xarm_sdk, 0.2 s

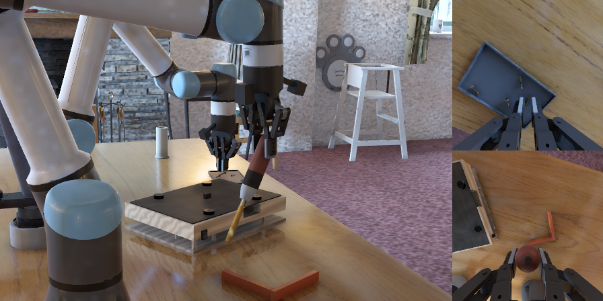R 413 -286 257, 5 1 -100, 26 -97 0, 33. L 570 423 40, -1 -1 -100, -51 86 0, 11. Camera -56 -1439 525, 32 92 -22, 95 -32 2
right.set_servo_cartesian([413.1, -286.3, 257.5, -179.9, -2.8, 15.1])
right.set_gripper_position(324)
left.set_servo_cartesian([569.7, 423.2, 40.5, -179.8, -0.7, -149.3])
left.set_gripper_position(106)

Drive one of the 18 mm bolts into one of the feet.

right.set_servo_cartesian([398.5, -300.7, 283.0, -180.1, -10.9, 15.0])
right.set_gripper_position(227)
left.set_servo_cartesian([569.7, 423.0, 40.6, -180.0, -0.6, -149.3])
